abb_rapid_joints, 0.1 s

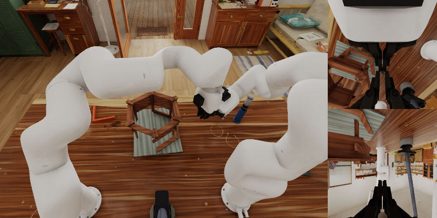R joints -16 4 2 130 45 105 32, 351 -214 236, -47 82 -31, -87 -50 0, 2. L joints 53 22 11 82 -4 77 5, 333 -183 272, 0 0 -100, -87 -50 0, 11. Camera -83 -3 804, 64 -2 -77, -4 -100 0
T_ROB_R: MoveAbsJ [-15.7,4.1,1.7,129.9,44.9,104.7,32.2], vmax, fine, tool0;
T_ROB_R: g_MoveTo 1.7;
T_ROB_L: MoveAbsJ [53.5,21.5,10.9,82.0,-4.1,77.0,4.6], vmax, fine, tool0;
T_ROB_L: g_MoveTo 11.2;

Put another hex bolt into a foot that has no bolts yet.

T_ROB_R: g_MoveTo 0.0;
T_ROB_L: MoveAbsJ [53.4,21.4,10.9,82.3,-4.1,76.9,4.5], vmax, fine, tool0;
T_ROB_L: g_MoveTo 0.2;
